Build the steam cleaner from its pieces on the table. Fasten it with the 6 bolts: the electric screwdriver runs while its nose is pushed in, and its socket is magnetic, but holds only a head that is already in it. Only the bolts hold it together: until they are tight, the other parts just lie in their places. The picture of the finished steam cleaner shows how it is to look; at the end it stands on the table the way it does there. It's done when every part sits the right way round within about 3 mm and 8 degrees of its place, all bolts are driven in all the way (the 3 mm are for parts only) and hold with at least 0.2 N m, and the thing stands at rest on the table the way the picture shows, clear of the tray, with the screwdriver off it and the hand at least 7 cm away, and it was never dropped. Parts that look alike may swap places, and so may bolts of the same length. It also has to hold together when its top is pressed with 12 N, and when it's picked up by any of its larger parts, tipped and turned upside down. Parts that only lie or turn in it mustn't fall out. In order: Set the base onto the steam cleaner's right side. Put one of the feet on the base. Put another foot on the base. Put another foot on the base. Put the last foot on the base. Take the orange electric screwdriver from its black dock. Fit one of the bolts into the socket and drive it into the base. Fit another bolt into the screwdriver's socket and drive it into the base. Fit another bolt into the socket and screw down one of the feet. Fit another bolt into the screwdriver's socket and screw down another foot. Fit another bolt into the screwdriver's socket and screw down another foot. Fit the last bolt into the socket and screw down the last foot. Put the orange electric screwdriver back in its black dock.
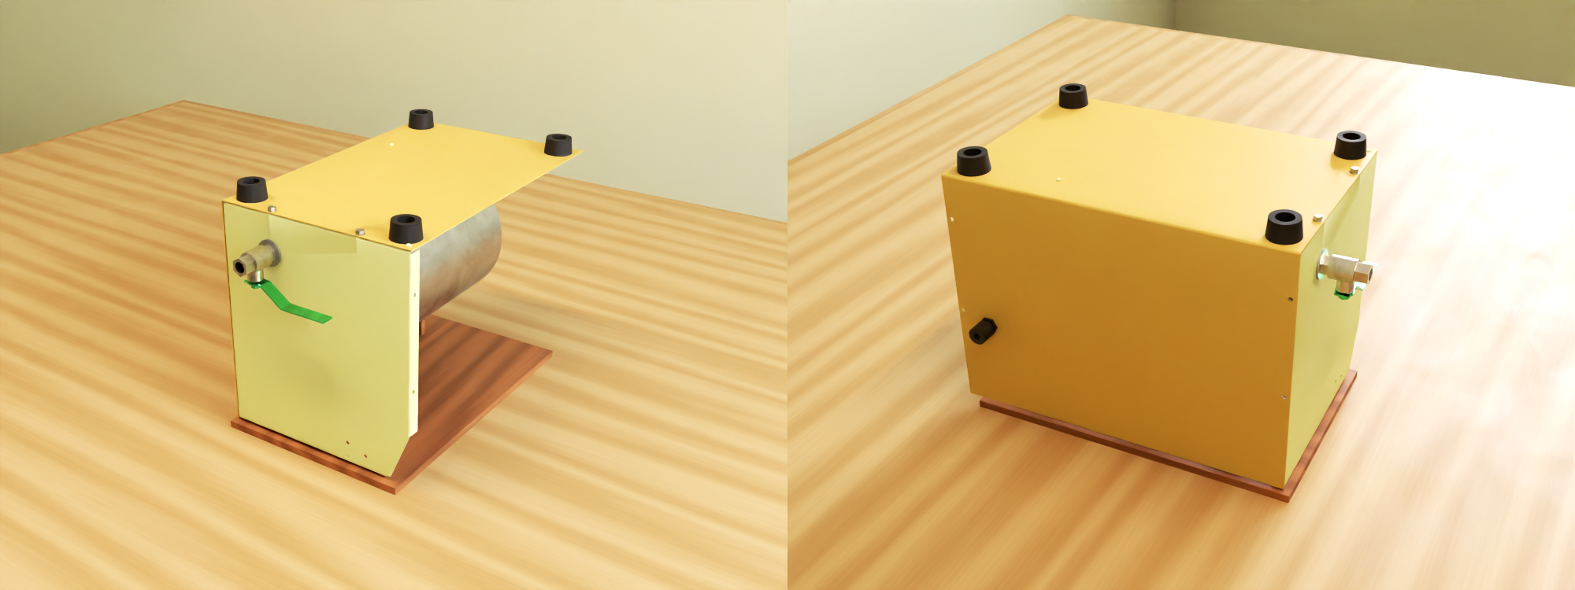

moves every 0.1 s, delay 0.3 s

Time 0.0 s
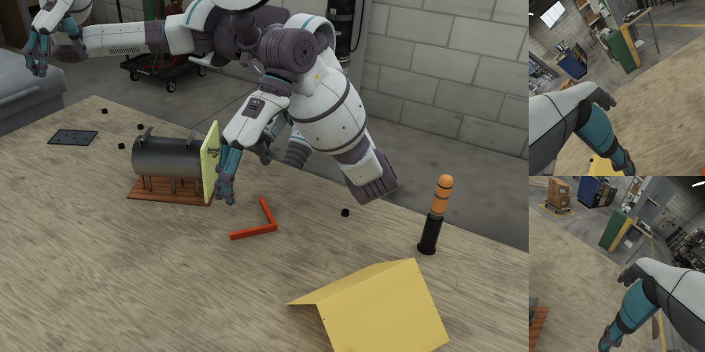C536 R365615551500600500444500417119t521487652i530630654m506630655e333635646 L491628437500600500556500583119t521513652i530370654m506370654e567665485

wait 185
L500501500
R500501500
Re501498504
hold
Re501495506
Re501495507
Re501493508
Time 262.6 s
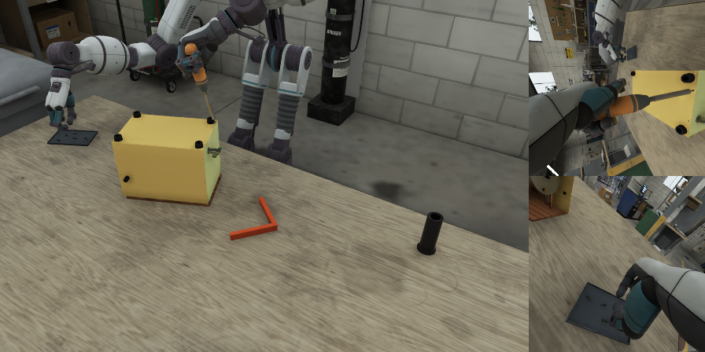C536 R329697608500600500480500402004t524541633i526576635m509555593e396671721 L449618527463561430583489446000t584382598i531461588m508460574e588527570

hold
hold
hold
hold
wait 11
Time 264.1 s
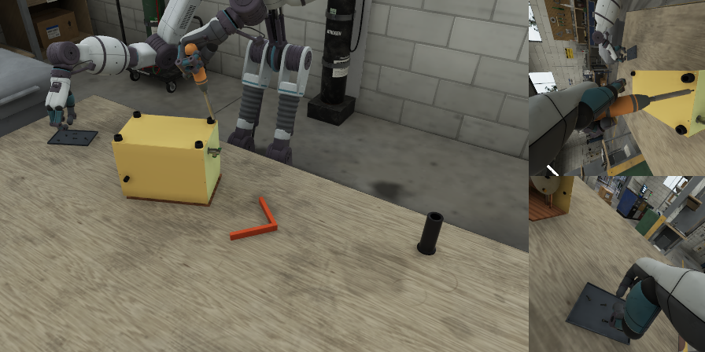C536 R329697608500600500480500402004t524541633i526576635m509555593e396671721 L449618527463561430583489446000t584382598i531461588m508460574e588527570

hold
hold
hold
hold
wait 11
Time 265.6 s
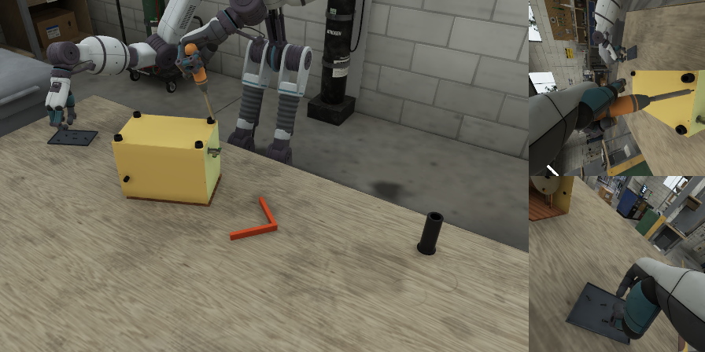C536 R329697608500600500480500402004t524541633i526576635m509555593e396671721 L449618527463561430583489446000t584382598i531461588m508460574e588527570

hold
hold
hold
hold
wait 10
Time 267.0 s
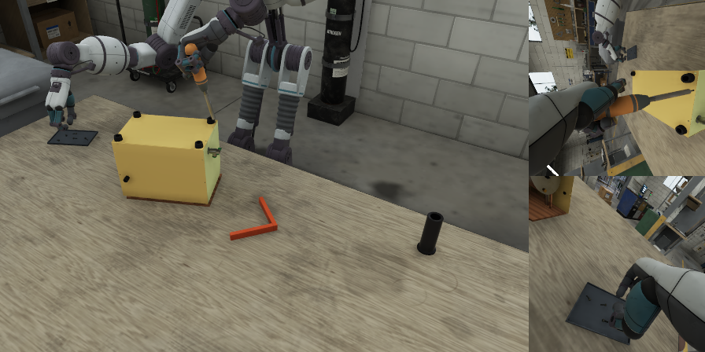C536 R329697608500600500480500402004t524541633i526576635m509555593e396671721 L449618527463561430583489446000t584382598i531461588m508460574e588527570

hold
hold
hold
hold
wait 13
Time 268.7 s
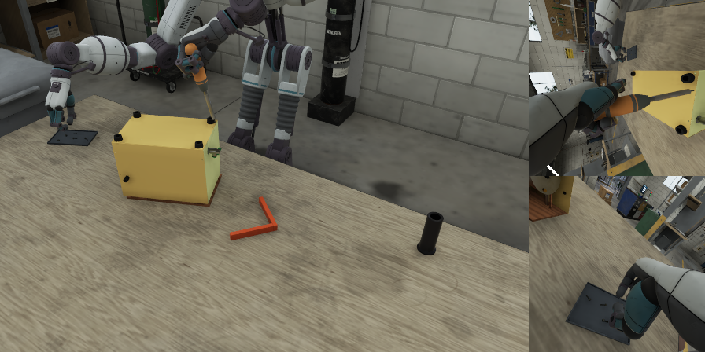C536 R329697608500600500480500402004t524541633i526576635m509555593e396671721 L449618527463561430583489446000t584382598i531461588m508460574e588527570

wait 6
Le501503499
hold
Le506512498
Re501501499 Le508518497
Le508520497
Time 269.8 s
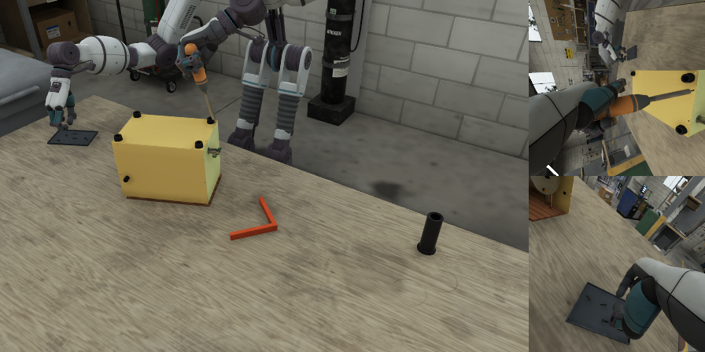C536 R329697608500600500480500402004t524541633i526576635m509555593e396671721 L449618527463561430583489446000t584382598i531461588m508460574e589528569

Re500497499 Le509518499
Le507523497
Le509521499
Le506525498
